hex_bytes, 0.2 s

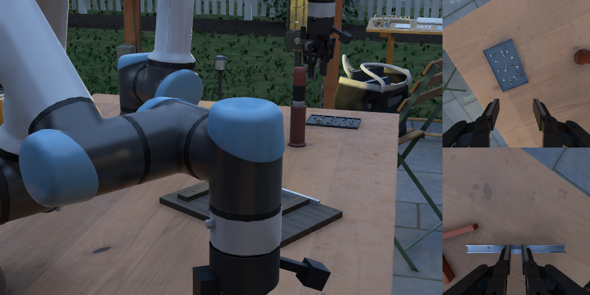R 26 477 682, 0 100 0, 29 0 -96, 17. L 272 410 1954, 0 100 0, -63 0 -77, 55. Camera 1324, 0 31 95, 100 0 0

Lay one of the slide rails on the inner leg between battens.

87B5DD7FF7EA7F88F4EB07FE7FF8008008007FF5A4
